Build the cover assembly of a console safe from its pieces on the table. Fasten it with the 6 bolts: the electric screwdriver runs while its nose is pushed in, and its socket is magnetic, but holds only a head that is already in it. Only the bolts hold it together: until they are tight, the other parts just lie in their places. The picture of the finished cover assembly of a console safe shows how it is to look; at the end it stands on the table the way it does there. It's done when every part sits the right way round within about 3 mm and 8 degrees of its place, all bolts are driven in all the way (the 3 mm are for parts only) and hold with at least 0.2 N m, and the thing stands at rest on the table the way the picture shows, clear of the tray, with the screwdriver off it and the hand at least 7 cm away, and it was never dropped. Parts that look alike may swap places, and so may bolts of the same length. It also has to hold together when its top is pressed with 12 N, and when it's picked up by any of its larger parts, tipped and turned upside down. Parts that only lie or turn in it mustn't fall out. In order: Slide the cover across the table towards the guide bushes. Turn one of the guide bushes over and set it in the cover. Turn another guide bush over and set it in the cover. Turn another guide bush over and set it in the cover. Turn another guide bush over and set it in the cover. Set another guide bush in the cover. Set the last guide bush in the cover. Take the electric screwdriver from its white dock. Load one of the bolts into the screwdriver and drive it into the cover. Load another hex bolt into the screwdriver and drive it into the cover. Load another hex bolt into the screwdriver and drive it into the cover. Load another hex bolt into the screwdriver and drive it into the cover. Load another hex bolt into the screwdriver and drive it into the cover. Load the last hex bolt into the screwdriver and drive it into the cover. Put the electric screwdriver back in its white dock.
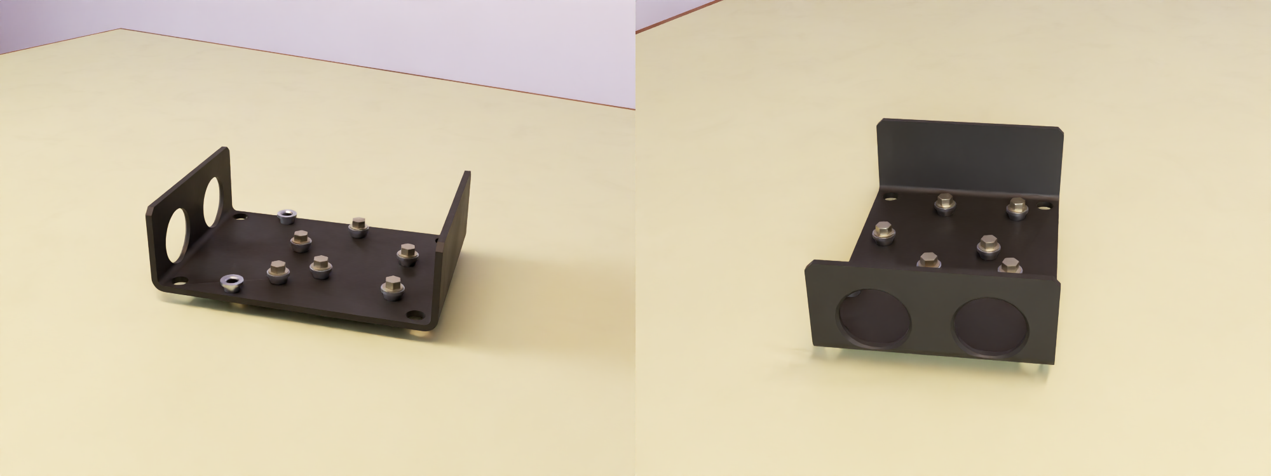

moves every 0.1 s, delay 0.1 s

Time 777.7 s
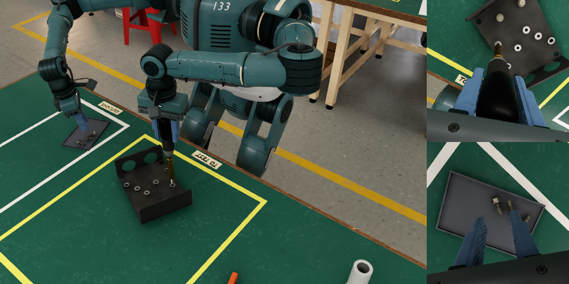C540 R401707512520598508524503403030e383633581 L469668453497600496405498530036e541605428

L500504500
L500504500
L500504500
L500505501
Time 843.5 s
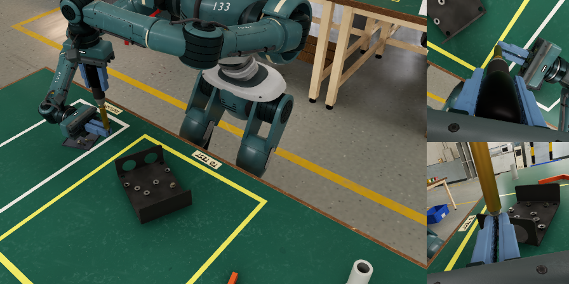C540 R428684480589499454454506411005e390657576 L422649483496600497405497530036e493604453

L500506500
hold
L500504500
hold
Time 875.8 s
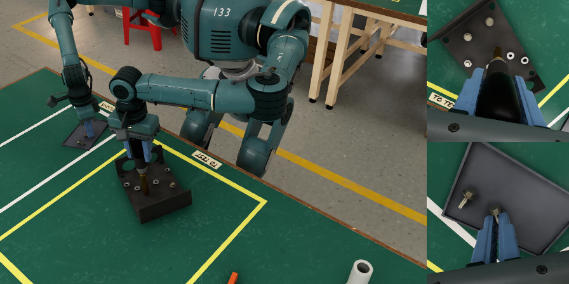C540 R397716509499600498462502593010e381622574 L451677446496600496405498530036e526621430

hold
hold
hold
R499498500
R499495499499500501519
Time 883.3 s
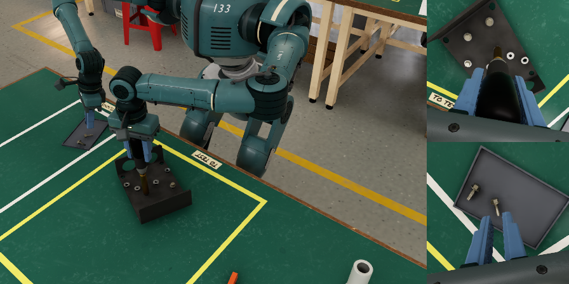C540 R398708510481598489462503592010e382618577 L451677446496600495405498530036e526621430

R497514498
R498514498
R498513498
R499510499
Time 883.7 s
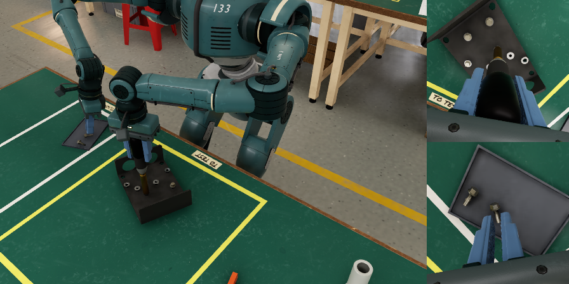C540 R396714509481598489463503593010e381621575 L451677446496600496405498530036e526621430

R499508499e500509500
R499506499
R499504500
R500502500
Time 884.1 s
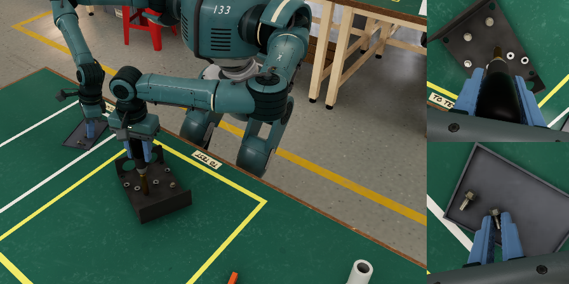C540 R396717509481598489462503593010e381624575 L451677446496600496405498530036e526621430

hold
hold
R500502500501500500490
hold
hold
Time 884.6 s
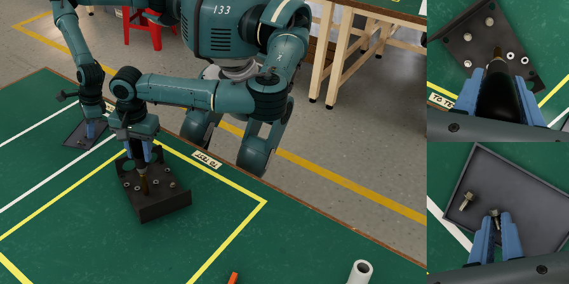C540 R396717509481598490462502593005e381624575 L451677446496600496405498530036e526621430

hold
hold
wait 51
R500499501 L500505500
R500495500 L500504500
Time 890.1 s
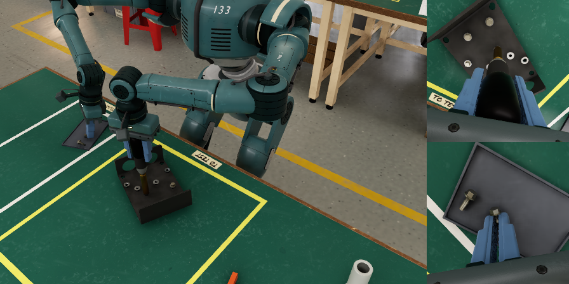C540 R396717509481598490463502593005e381624575 L451677446496600496405498530036e526621430

R500488499 L500499500
R501483499499499499500 L500492500
R502480497497495498500 L500484499
R505480496495491496500 L500473499
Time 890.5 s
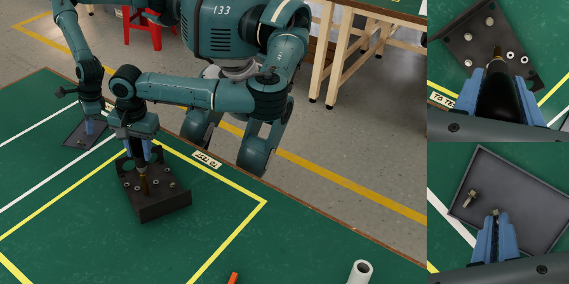C540 R397711508482598488461504592005e382621578 L451675446496600496405498530036e527620430

R508483492492485494500 L499467500
R510488488489480493500 L497466501
R511492485486476492500 L494467506
R512494484483474492500e503502520 L490470512
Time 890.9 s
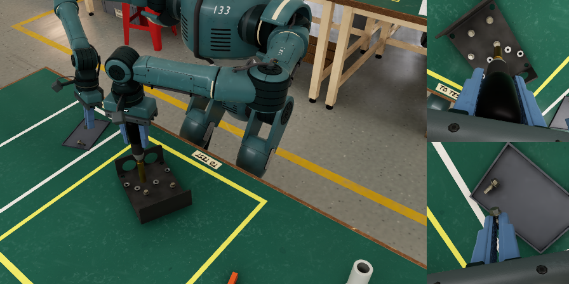C540 R401704503496596473441520578005e382621587 L450661446496600496405497530036e525613431

R513494484482474494500 L484474521
R513493485480475495500 L478479529
R513493485479475496500 L474483534
R511491485478476497500 L472481534
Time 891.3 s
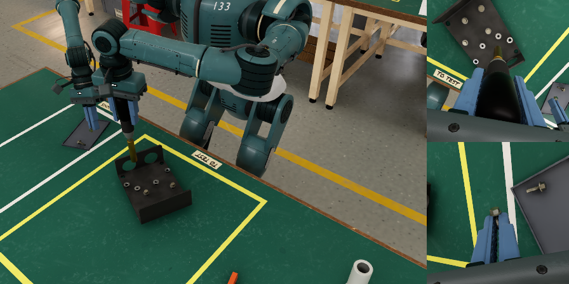C540 R408701496517587453422541547005e384622593 L444652455496600496405497530036e518608434

R512492486477478498500e503515510 L473482533
R512492486476480500500e503523510 L474485533
R511492487476481501500 L475486532e472491526
R510491487476483501500e505527506 L477485530499500500500
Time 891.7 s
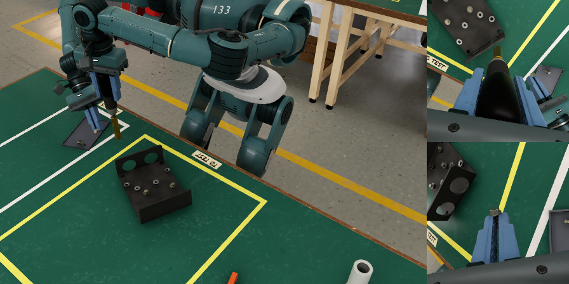C540 R416696489540564434414552498005e385630597 L431644471496600496405498530036e501604447

R511492488476484501500 L480487527
R512493488473485502500 L484493521
R511491486471486503500 L487494515
R511490486470488503500 L493497509
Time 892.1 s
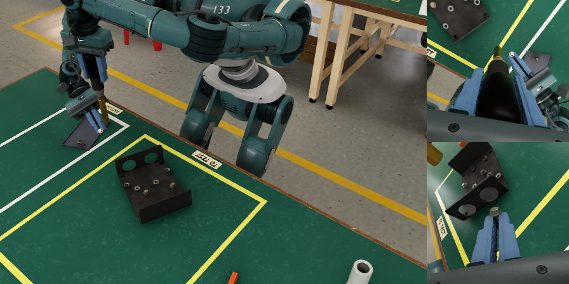C540 R421690483555538426418542460005e388643598 L423640482497600495405498530036e493600456

R511489488470490503500
R510491491472492503500 L500501500
R509492492476494503500 L500502500
R507495494483496502500 L500502501
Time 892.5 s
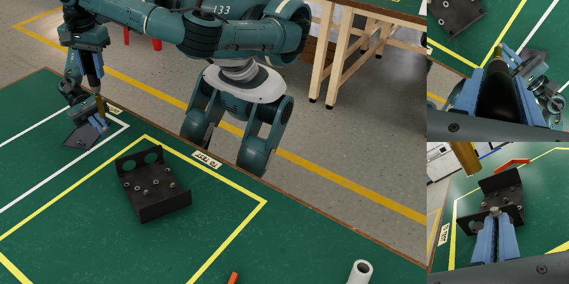C540 R426685480565509425425516436005e392657595 L421640483496600495405498530036e492600457

R506497497489497501500
R503498499494498500500
L501499500
hold
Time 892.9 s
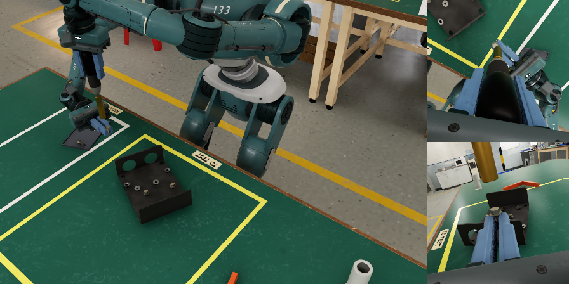C540 R428683479568498427427506432005e393661593 L421640484496600495405498530036e492600457

hold
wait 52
L500500500
L501502500
L502504499
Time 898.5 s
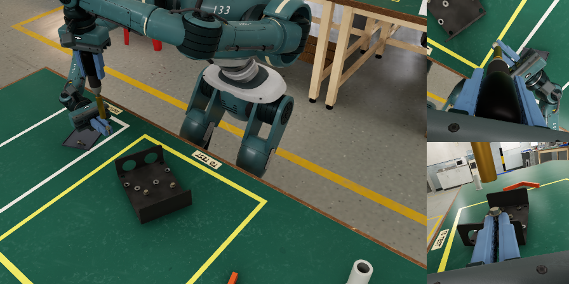C540 R428683479568498427427506432005e393661593 L421640484496600495405498530036e492601456

L502507499
L502509499
L502510500
L502510500
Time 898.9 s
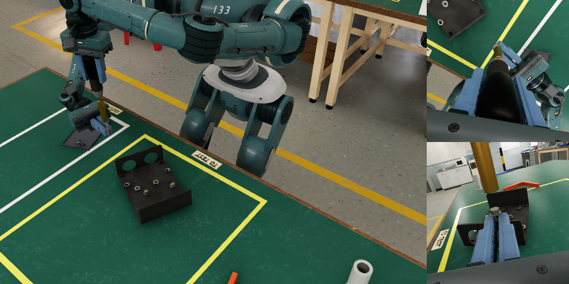C540 R428683479568498427427506432005e393661593 L422644483496600495405498530036e493603455

L502509500
R501499500 L502507500
L501504500
L500503500
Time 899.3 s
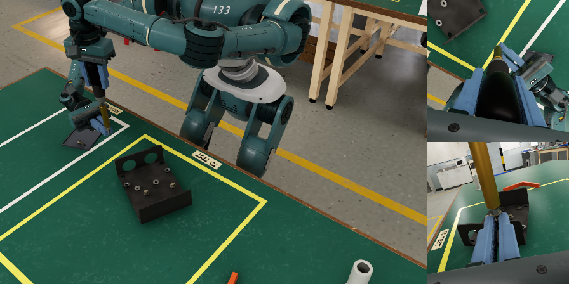C540 R428683479568498427427506432005e393661593 L423648483496600495405498530036e493605453

L500504500
L500505500
R500498500499500500500 L500506501
L500506501
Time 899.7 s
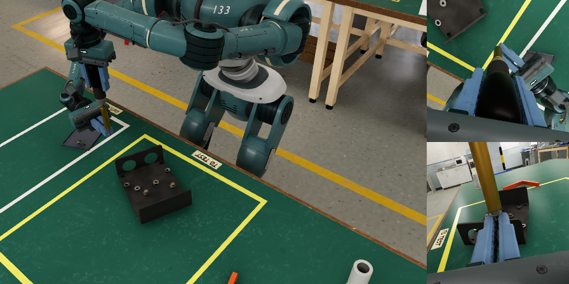C540 R428684479568499427427506432005e393661593 L423649483496600496405498530036e493605453

L500505501
L500504500
L500502500
hold
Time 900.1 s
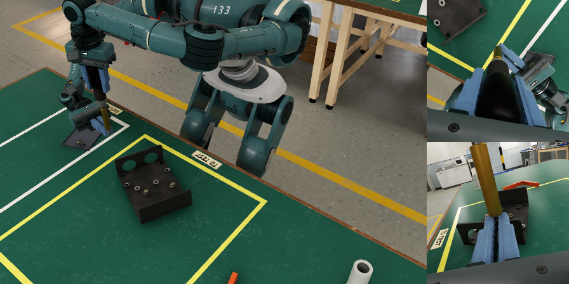C540 R428683479568499427427506432003e393661593 L423650483496600496405498530036e493606453

hold
L500501499
L500500499
L500499499
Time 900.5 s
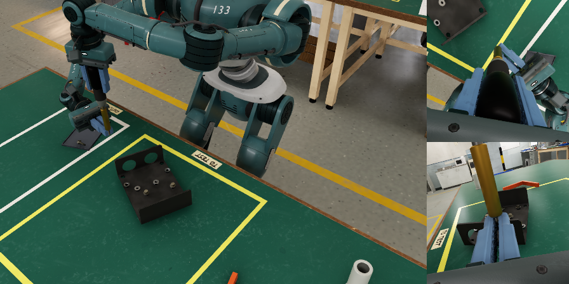C540 R428683479568499427427506432005e393661593 L423650483496600496405498531036e493606453

L500498499
R500499500 L500498500
hold
R500500500 L500499500
